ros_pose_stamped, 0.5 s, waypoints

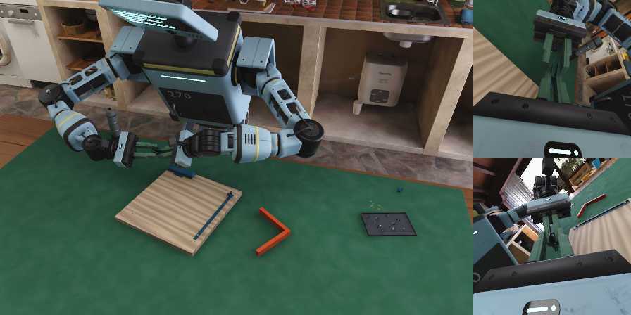R 431 -12 164, -13 99 3, 86 13 -49, 23. L 417 11 148, -12 -88 -45, -86 -13 49, 8. Base. Camera 1306 541 889, -76 -23 -60, -28 96 -1
right_pose: {position: {x: 0.4312, y: -0.0120, z: 0.1638}, orientation: {x: -0.576, y: -0.391, z: -0.320, w: 0.642}}
right_gripper: {position: 0.0229}
left_pose: {position: {x: 0.4174, y: 0.0109, z: 0.1479}, orientation: {x: 0.721, y: -0.456, z: 0.215, w: 0.476}}
left_gripper: {position: 0.0081}
base: {forward: 0.0000, left: 0.0000, turn_left: 0.000}

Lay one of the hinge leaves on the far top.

right_pose: {position: {x: 0.4306, y: -0.0101, z: 0.1638}, orientation: {x: -0.581, y: -0.391, z: -0.316, w: 0.641}}
right_gripper: {position: 0.0000}
left_pose: {position: {x: 0.4174, y: 0.0109, z: 0.1478}, orientation: {x: 0.718, y: -0.459, z: 0.215, w: 0.477}}
left_gripper: {position: 0.0002}
base: {forward: -0.0003, left: 0.0004, turn_left: 0.000}
